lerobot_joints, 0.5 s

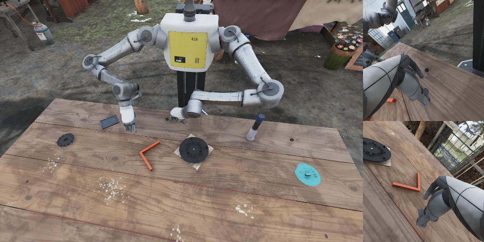R joints 27 68 -49 136 33 -65 54, 525 -249 104, 0 0 -100, 94 35 0, 18, tips 16 27 122, 17 75 124, 7 47 80, -11 44 71. L joints 69 44 -88 126 87 -40 -20, 396 -19 65, -11 -3 -99, 34 94 -6, 18, tips 16 -26 122, 17 -75 124, 7 -47 80, -10 -43 71. Torso joints 699. Base. Camera 1037 129 870, -62 -12 -78, -17 99 -2
{"right_j1.pos": 27.2, "right_j2.pos": 67.5, "right_j3.pos": -48.7, "right_j4.pos": 135.6, "right_j5.pos": 32.9, "right_j6.pos": -64.9, "right_j7.pos": 53.7, "right_grip.pos": 17, "right_thumb_x.pos": 15.7, "right_thumb_y.pos": 26.7, "right_thumb_z.pos": 122.3, "right_index_x.pos": 17.1, "right_index_y.pos": 75.0, "right_index_z.pos": 124.1, "right_middle_x.pos": 6.9, "right_middle_y.pos": 47.1, "right_middle_z.pos": 80.1, "right_ring_x.pos": -10.7, "right_ring_y.pos": 43.9, "right_ring_z.pos": 71.0, "left_j1.pos": 68.9, "left_j2.pos": 43.9, "left_j3.pos": -87.8, "left_j4.pos": 126.2, "left_j5.pos": 86.6, "left_j6.pos": -39.9, "left_j7.pos": -20.2, "left_grip.pos": 18, "left_thumb_x.pos": 15.7, "left_thumb_y.pos": -26.5, "left_thumb_z.pos": 122.1, "left_index_x.pos": 17.2, "left_index_y.pos": -75.2, "left_index_z.pos": 123.8, "left_middle_x.pos": 6.8, "left_middle_y.pos": -47.1, "left_middle_z.pos": 80.1, "left_ring_x.pos": -10.5, "left_ring_y.pos": -43.2, "left_ring_z.pos": 71.3, "t1.pos": 699.0, "forward.pos": 0.0, "left.pos": 0.0, "turn_left.pos": 0.0}

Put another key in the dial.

{"right_j1.pos": 27.3, "right_j2.pos": 67.6, "right_j3.pos": -48.6, "right_j4.pos": 135.7, "right_j5.pos": 33.0, "right_j6.pos": -65.0, "right_j7.pos": 53.8, "right_grip.pos": 17, "right_thumb_x.pos": 15.6, "right_thumb_y.pos": 27.1, "right_thumb_z.pos": 122.3, "right_index_x.pos": 16.9, "right_index_y.pos": 74.9, "right_index_z.pos": 124.1, "right_middle_x.pos": 6.9, "right_middle_y.pos": 47.1, "right_middle_z.pos": 80.2, "right_ring_x.pos": -10.6, "right_ring_y.pos": 43.9, "right_ring_z.pos": 71.1, "left_j1.pos": 71.8, "left_j2.pos": 26.1, "left_j3.pos": -86.2, "left_j4.pos": 111.8, "left_j5.pos": 102.6, "left_j6.pos": -49.3, "left_j7.pos": -42.2, "left_grip.pos": 18, "left_thumb_x.pos": 15.9, "left_thumb_y.pos": -26.6, "left_thumb_z.pos": 122.2, "left_index_x.pos": 17.0, "left_index_y.pos": -75.2, "left_index_z.pos": 123.7, "left_middle_x.pos": 6.9, "left_middle_y.pos": -46.9, "left_middle_z.pos": 79.5, "left_ring_x.pos": -10.5, "left_ring_y.pos": -43.2, "left_ring_z.pos": 71.4, "t1.pos": 697.5, "forward.pos": 0.0, "left.pos": 0.0, "turn_left.pos": 0.0}
